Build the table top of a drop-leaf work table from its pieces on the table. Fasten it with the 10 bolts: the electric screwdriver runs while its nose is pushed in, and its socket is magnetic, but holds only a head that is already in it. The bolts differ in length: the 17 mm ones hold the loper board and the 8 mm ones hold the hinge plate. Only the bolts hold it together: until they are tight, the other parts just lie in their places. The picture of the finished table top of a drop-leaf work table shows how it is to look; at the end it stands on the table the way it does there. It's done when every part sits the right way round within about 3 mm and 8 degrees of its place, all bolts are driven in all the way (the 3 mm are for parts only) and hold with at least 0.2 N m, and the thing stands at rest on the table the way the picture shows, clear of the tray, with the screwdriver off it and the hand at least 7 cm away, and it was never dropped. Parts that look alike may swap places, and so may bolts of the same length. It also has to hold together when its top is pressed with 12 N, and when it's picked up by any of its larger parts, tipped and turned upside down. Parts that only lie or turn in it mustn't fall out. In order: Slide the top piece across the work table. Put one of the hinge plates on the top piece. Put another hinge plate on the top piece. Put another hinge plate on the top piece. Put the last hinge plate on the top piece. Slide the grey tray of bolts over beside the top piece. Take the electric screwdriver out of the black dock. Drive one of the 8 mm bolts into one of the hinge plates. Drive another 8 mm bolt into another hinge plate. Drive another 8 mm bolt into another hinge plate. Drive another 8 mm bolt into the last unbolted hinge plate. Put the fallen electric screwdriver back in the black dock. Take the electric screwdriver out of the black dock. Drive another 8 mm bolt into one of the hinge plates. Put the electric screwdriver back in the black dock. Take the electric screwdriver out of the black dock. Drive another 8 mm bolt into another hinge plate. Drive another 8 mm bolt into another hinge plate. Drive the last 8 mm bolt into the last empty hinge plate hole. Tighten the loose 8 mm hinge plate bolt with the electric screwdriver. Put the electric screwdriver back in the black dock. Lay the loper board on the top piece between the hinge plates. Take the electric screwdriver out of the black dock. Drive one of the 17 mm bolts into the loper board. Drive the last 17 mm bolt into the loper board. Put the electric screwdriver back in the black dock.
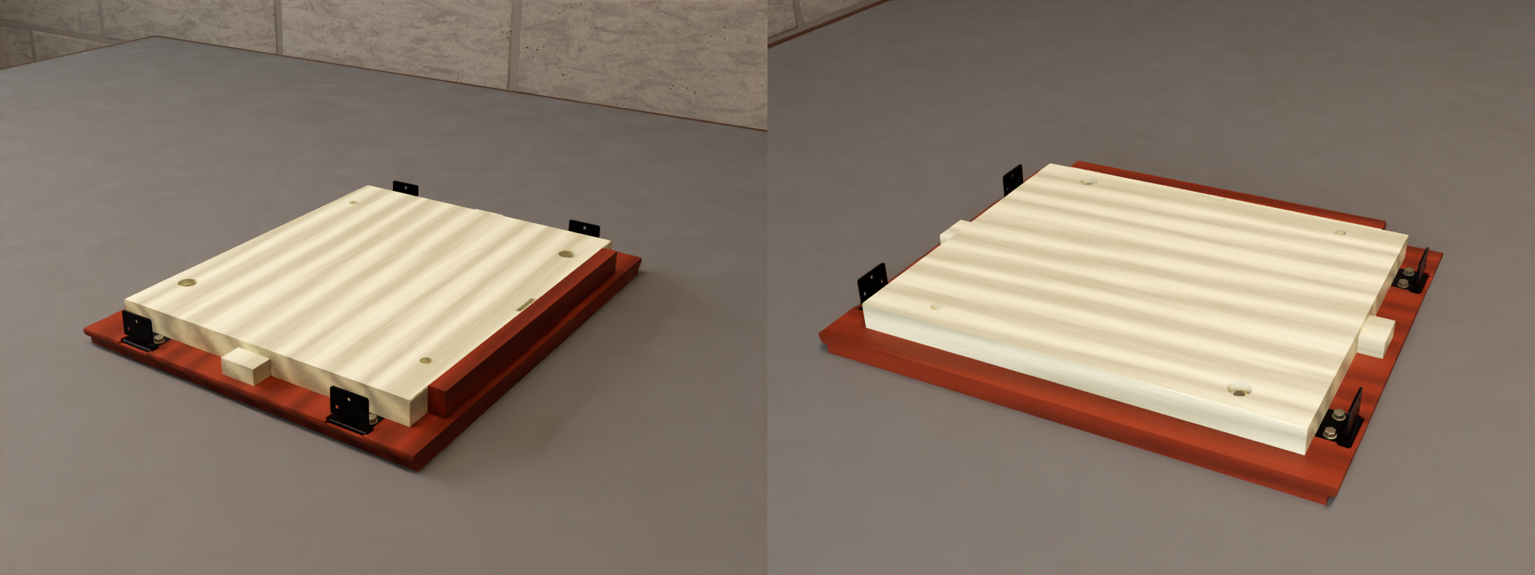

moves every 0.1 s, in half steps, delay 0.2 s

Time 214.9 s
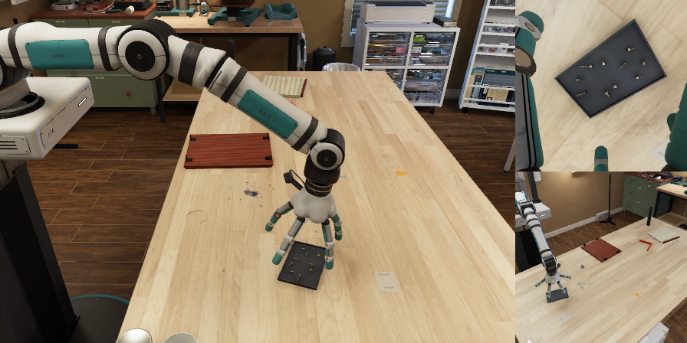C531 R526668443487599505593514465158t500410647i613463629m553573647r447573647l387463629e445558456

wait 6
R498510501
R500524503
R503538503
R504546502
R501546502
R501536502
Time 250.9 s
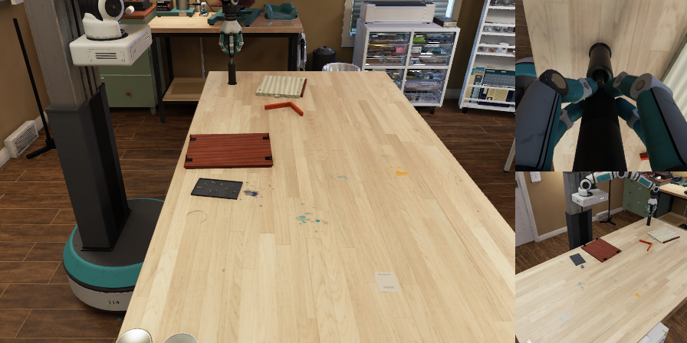C531 R469644783500600500564500423026t500480646i518494646m512516646r487518646l478493646e414541705

R497428497r521468473
R499448498
R499466498
R497484497
hold
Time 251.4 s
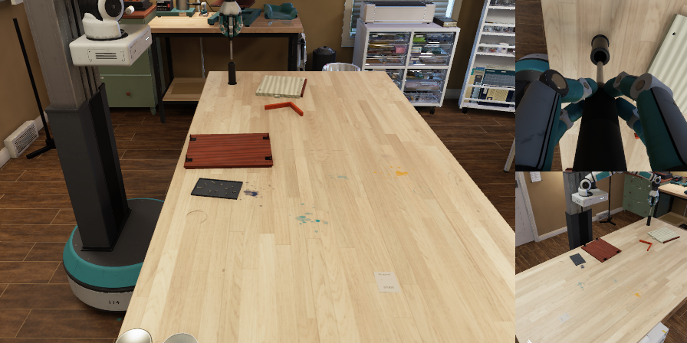C531 R469625783500600500564500423026t500480646i518494646m512516646r487518646l478493646e412531702

Rl535510474
hold
Rm478472473
hold
hold
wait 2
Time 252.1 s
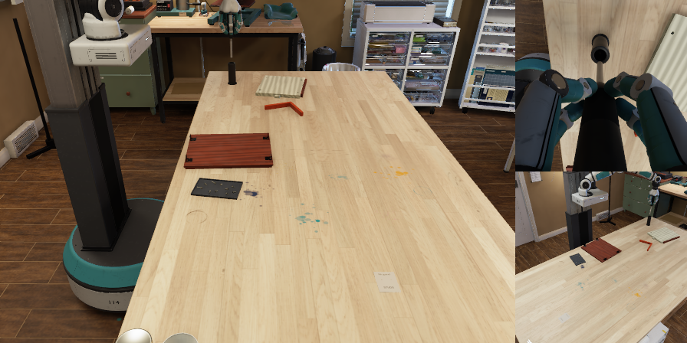C531 R469622783500600500564500423026t500480646i518494646m512516646r487518646l478493646e412531702

Rr521468473
hold
hold
hold
hold
hold
hold
hold
hold
hold
hold
Rr520468473
hold
hold
hold
Rm479471474
hold
hold
hold
hold
hold
hold
hold
hold
hold
hold
hold
hold
hold
hold
hold
Ri464511471
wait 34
Rm480471474
hold
Rl535511474
hold
hold
hold
hold
hold
hold
hold
Rm479471474
hold
hold
hold
Rr520467473
hold
hold
hold
hold
hold
hold
hold
R493496495i464510471
R478494490
R459494483
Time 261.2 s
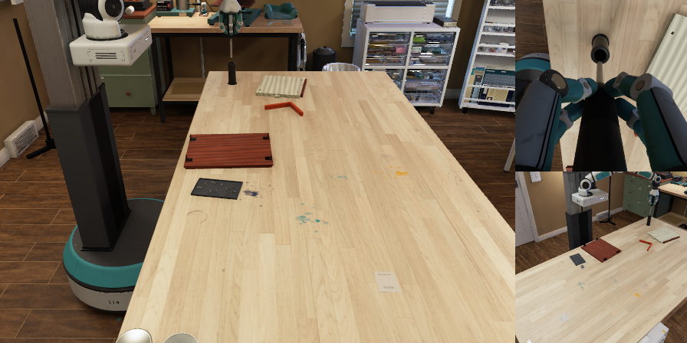C531 R469622783500600500564500423026t500480646i518494646m512516646r487518646l478493646e412531702

R436494476
R417494469i464510470
R409492465
R406492462
R406494462
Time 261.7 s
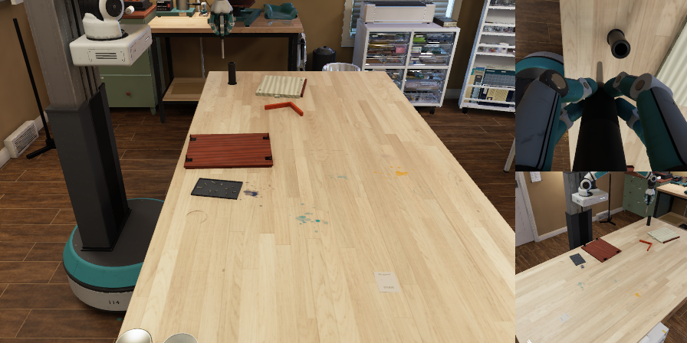C531 R456622778500600500564500423026t500480646i518494646m512516646r487518646l478493646e405518698

R405496464l536510474
R406496465
R407496467
R414496469
R425496472
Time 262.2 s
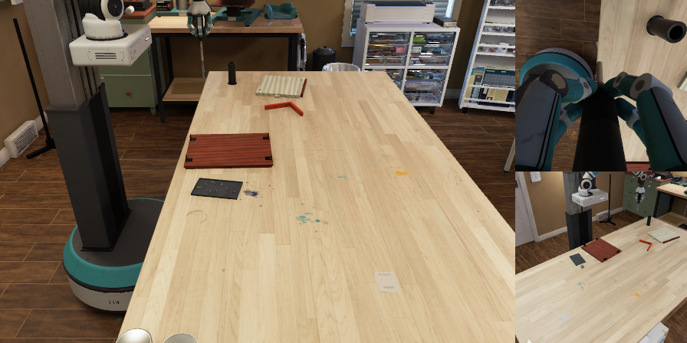C531 R431622768501600500564500423026t500480646i518494646m512516646r487518646l478493646e392503691

R448496479
R467496486
R483496493
hold
R500496497
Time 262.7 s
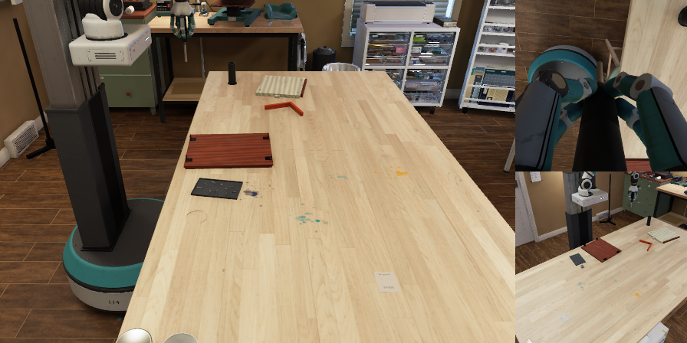C531 R414622762501600500564500423026t500480646i518494646m512516646r487518646l478493646e384497686

hold
hold
hold
hold
Rm480472474
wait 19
Rl536511473
hold
hold
hold
hold
hold
hold
hold
hold
hold
hold
hold
hold
hold
hold
Rl536510473
hold
Rt499527483m480472475
Rt499527483
hold
Rt499527482
Rt499527482
Rt499527482
Rt499527482
Rt499527482
R501496489t499527482
R505496466t499527482
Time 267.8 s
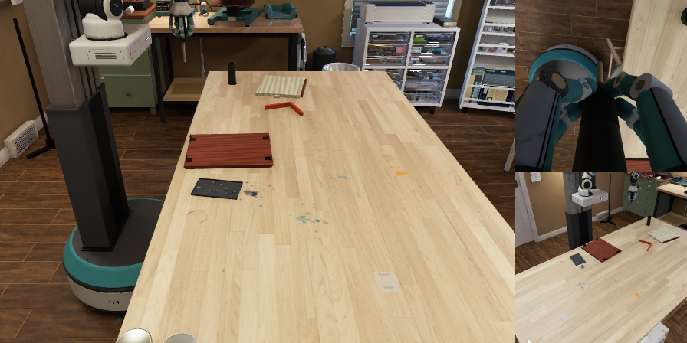C531 R413622762500600500564500423026t500480646i518494646m512516646r487518646l478492646e384497686

R511494443500502500500t499527482
R516494427t499527482
R520494416500502500500t499527482
R522494407500502500500t499527482
R522494401500504500500t499527482
